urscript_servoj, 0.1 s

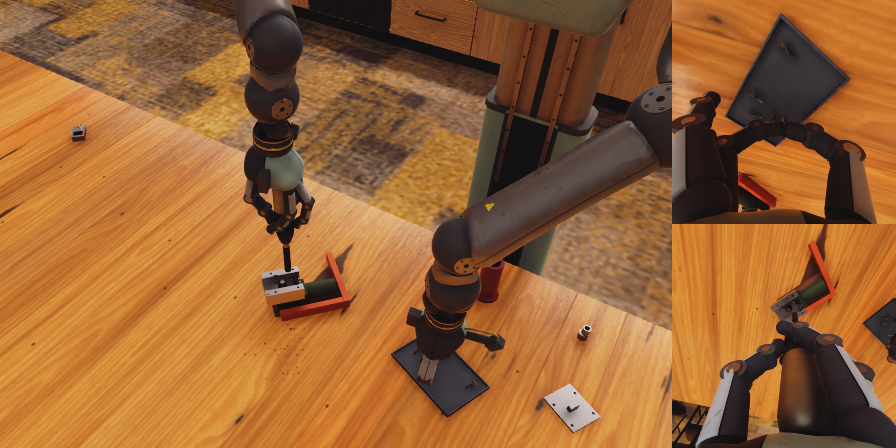R joints 100 34 -124 95 -64 3 40, 544 -238 986, 1 -5 -100, -35 94 -5, 26, tips 0 -6 144, 23 1 146, 0 37 145, -23 0 146. L joints 71 8 -116 58 -56 5 -27, 534 68 799, -10 -7 -99, 98 17 -11, 0, tips 0 9 129, 23 -77 145, 0 -6 131, -23 -89 140. Torso joints 879. Base. Camera 1122 255 1679, -61 -39 -69, -54 84 0
servoj([1.7451, 0.5927, -2.1579, 1.6629, -1.1155, 0.0597, 0.6962]) # right
rq_move(203) # right
set_thumb([0.000, -0.006, 0.144]) # right
set_index([0.023, 0.001, 0.146]) # right
set_middle([0.000, 0.037, 0.145]) # right
set_ring([-0.023, 0.000, 0.146]) # right
servoj([1.2391, 0.1439, -2.0261, 1.0056, -0.9780, 0.0935, -0.4692]) # left
rq_move(255) # left
set_thumb([0.000, 0.009, 0.129]) # left
set_index([0.023, -0.077, 0.145]) # left
set_middle([0.000, -0.006, 0.131]) # left
set_ring([-0.023, -0.089, 0.140]) # left
set_torso([0.879])
set_base([0.000, 0.000, 0.0000])

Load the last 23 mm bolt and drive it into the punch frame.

servoj([1.7510, 0.5282, -2.1100, 1.6774, -1.1561, 0.0727, 0.7749]) # right
rq_move(233) # right
set_thumb([0.000, 0.013, 0.133]) # right
set_index([0.023, -0.001, 0.145]) # right
set_middle([0.000, 0.012, 0.139]) # right
servoj([1.2033, 0.2264, -1.9419, 1.0108, -0.9828, 0.1694, -0.3877]) # left
set_thumb([0.000, 0.003, 0.125]) # left
set_index([0.023, -0.078, 0.144]) # left
set_middle([0.000, 0.003, 0.126]) # left
set_base([0.000, 0.000, 0.0001])
